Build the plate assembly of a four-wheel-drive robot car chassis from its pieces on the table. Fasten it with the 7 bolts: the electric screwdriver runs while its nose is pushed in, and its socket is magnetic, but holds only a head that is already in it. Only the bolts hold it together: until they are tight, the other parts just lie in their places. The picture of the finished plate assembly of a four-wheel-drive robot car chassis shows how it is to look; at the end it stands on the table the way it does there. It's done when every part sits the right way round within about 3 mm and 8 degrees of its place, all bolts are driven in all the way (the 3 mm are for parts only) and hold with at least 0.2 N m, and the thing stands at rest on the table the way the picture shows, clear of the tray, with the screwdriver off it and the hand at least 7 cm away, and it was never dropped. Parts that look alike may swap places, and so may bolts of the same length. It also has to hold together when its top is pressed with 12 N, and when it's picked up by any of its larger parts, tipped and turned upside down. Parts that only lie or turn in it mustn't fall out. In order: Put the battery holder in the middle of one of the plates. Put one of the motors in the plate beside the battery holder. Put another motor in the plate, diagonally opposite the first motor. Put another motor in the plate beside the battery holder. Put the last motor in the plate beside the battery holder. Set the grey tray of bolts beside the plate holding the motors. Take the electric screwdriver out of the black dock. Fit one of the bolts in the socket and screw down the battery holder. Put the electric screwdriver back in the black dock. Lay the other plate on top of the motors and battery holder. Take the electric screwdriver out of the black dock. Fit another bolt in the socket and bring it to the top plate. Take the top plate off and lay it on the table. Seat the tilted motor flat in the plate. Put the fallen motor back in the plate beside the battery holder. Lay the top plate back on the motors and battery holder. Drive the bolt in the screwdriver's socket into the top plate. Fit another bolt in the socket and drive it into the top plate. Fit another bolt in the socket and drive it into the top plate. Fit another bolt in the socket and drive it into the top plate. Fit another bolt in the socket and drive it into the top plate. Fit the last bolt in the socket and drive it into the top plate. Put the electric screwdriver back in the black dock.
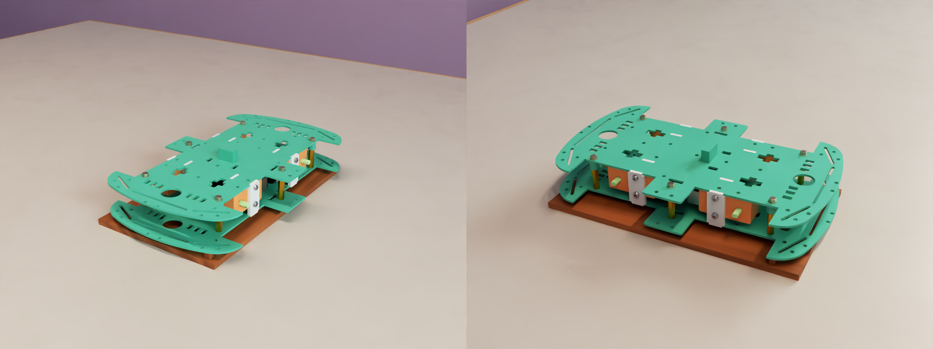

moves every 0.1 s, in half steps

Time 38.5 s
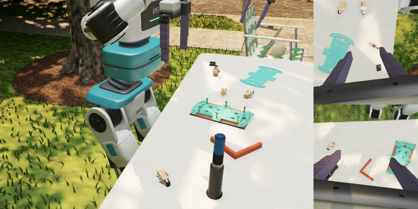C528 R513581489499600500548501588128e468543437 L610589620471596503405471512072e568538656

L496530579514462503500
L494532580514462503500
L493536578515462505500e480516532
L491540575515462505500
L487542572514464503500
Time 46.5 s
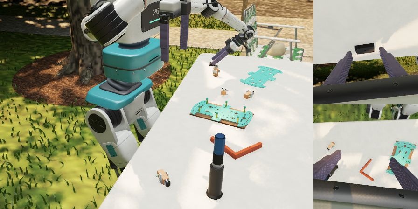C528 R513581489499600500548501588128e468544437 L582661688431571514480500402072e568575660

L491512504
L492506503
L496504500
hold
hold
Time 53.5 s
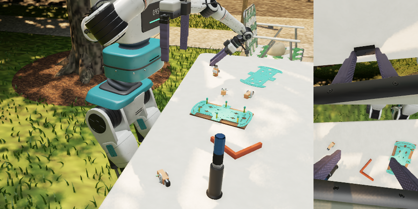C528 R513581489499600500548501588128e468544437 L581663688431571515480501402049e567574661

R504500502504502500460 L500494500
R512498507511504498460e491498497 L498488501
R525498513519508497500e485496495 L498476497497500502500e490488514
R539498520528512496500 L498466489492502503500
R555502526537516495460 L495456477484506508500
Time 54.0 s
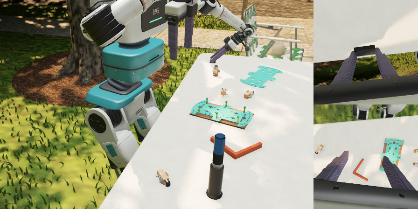C528 R519581492501599514553487584089e466544437 L580658687431571513479498402049e565571664

R569506529544518495463 L491448460474510512500
R574514531547518496500 L488448444466514514500
R575520532546518497500 L484450432459514517500
R574526531544516498500 L485454424456514516500
R573532529543516501500 L485458422457512514500
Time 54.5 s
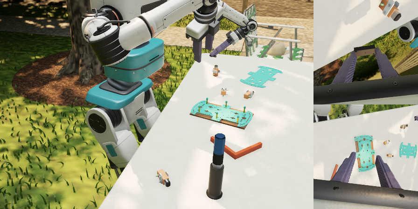C528 R541586501509582557566452558052e469557435 L577643669423563499468459414049e563567667

R563540528540514500500 L483460418458512513500
R553546528536512501500 L484462415460510512500e505484497
R538548530529510500500 L484466413462508510500
R526548533519506500500 L486470412462508508500e507486493
R516544540509504499500 L485472410464506507500
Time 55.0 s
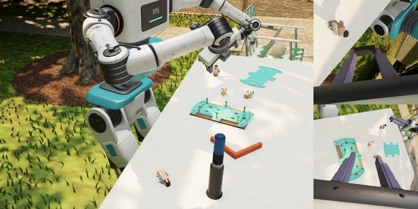C528 R552599509514564576571440537052e472570437 L573633645417553485465428439049e563564667

R511538543 L487472406463506505500
R509532540 L487474409463506505500
R508526535500500500500 L489478412464504504500
R506520525 L489480412466502503500
R503514515 L488482410466502503500e512500485
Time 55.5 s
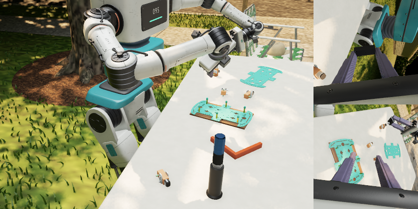C528 R554606519515564576571440536052e476575439 L569627620414543473465411469049e566564664

R501506509 L486484412465502501500
L487486413466502498500
L487486413466500498500
L487486413465500501500
L489486412464500499500
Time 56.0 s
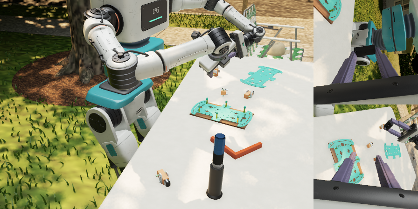C528 R554607519515564576571440536052e476575439 L565623595413532463465406501049e569566659

L490486411465498497500e515506476
L489486409465498497500
L488488408462498496500
L487490409461496494500
L488490410461494494500
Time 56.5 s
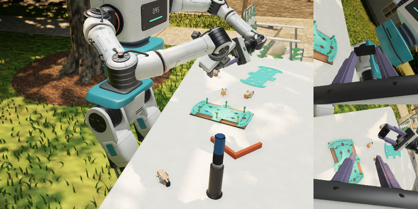C528 R554607519515564576571440536052e476575439 L562619570415520452461414533049e574570651

L488492410460494493500e514518470
L488494410460492493500
L490492411459492491500
L491492413456490488500
L491498416454488487500
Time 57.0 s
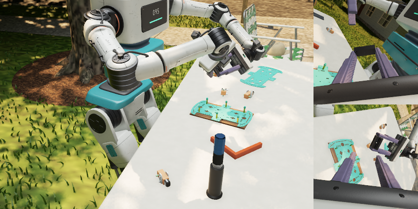C528 R554606519515564576571440536052e476576439 L559617545420506441450438561049e577577642

L494502421454486487500
L494502432458486487500
L493502445464486488500e494532475
L495502463473490491500
L498502478482494495500
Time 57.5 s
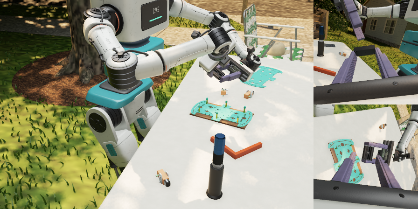C528 R554607519515564576571440536052e476575439 L557618530426492433438467572049e576587634

L500502488492496498500
hold
hold
hold
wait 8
R501502502
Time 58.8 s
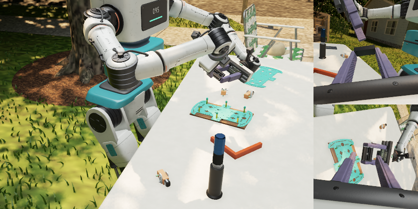C528 R554607519515564576571440536052e476575439 L557618529427491432437469572049e576589633

R503506505
R505512511
R509516521
R513520527
R511520528
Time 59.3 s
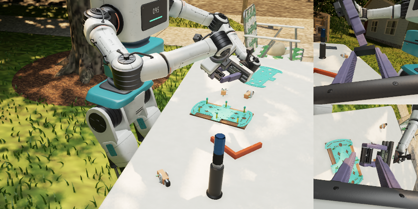C528 R557611524515564576571440537052e479577441 L557618529427491432437469572049e576589633

R509518525501500502500
R507516522
R504514517
R501510513
R502508511
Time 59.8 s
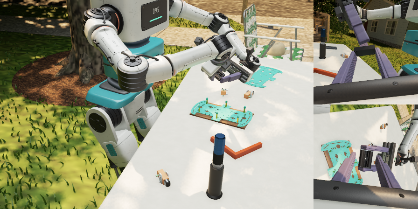C528 R558614530514563576572440536052e482579443 L557618529427491432437469572049e576589633

R503506508
hold
R501502502
R500500500500500500460
R500500500500500500460
R500500500500500500460
R500500500
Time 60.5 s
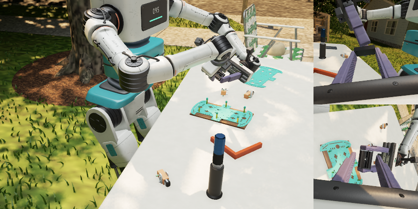C528 R558615530514563576572440536042e483579444 L557618529427491432437469572049e576589633

R500500500500500500460
R500500500500500500490
R500500500500500500490
R500500500500500500490
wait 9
L500500500500500500515
hold
hold
hold
hold
hold
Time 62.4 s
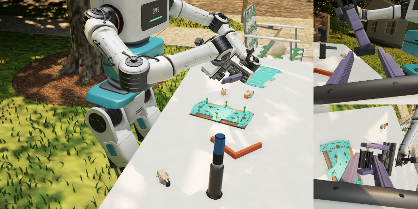C528 R558615530514563576572440536033e483579444 L557618529427491432437469572064e576589633

hold
L502500503
L507502507
L516502514
L523502521
L531504530
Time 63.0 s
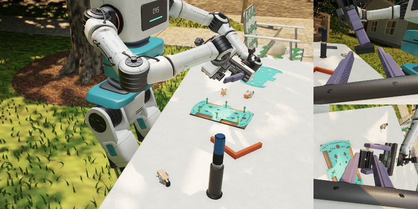C528 R558615530514563576572440536033e483579444 L561618532427491432437469572064e575589634

L537504536
L541504538
L540506536
L530504528
L519502519
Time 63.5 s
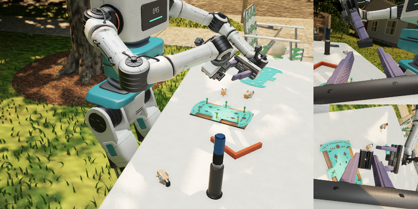C528 R558615530514563576572440536033e483579444 L571619542427491432437469572064e575589635

hold
L501500502
L500500500
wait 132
R500500500498502501500 L500500500500500500490
R503500501498504504500 L499500503506498501500
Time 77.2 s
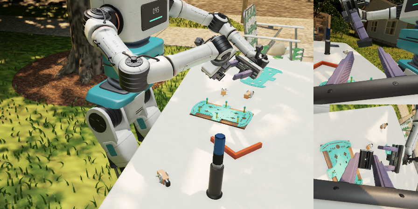C528 R558615530514564576572441536033e483579444 L572619543427491432437469572064e575589635

R503502501495510510500 L500498507512494507500e502482522
R504506502490518518500 L500496514521492515500
R508508502487526525500 L501496521530488521500
R512512504486532530500 L501496528537484524500
R515518505483536532500 L501496535539482527500
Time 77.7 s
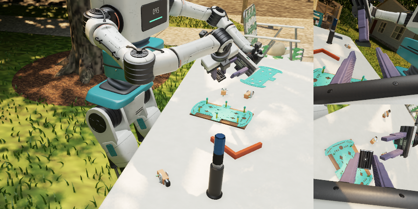C528 R560617531515573566588460525033e488573445 L572619547435497424438444555054e573582647

R516524506482538531500e539458520 L501498542538482530500
R518530505481542529500 L503500546538480533500
R518538505482544528500 L503500548536478534500
R518546505483544525500 L500502552533478533500
R515554505482544524500 L500502555532478534500
